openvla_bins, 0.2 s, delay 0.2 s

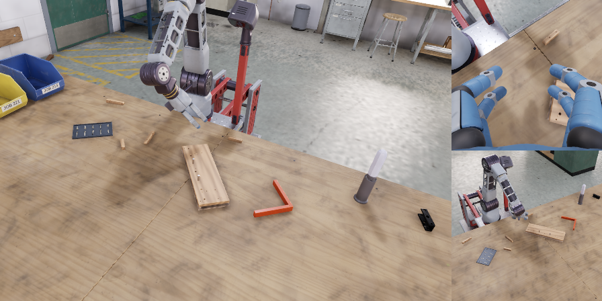R -116 -131 1259, 46 48 75, 51 56 -66, 69, tips 18 -43 146, 18 42 147, -18 42 147, -18 -42 147. Base. Camera 764, 9 -80 -59

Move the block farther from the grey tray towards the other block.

158 128 136 109 87 124 147 128 128 128 128 128 128 128 128 128 128 128 128 128 128 128
